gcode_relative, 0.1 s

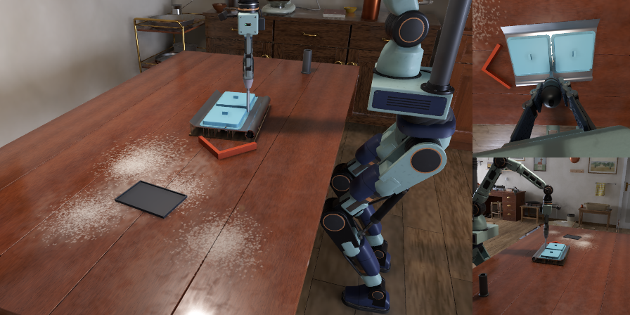R 485 161 183, -1 -1 -100, 30 -95 0, 36. Base. Camera 98 1337 554, 30 -82 -49, -94 -34 0

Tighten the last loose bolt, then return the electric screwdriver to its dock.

G91 G1 X0.0 Y0.0 Z0.0 A0.0 B0.0 C0.0 S26.3
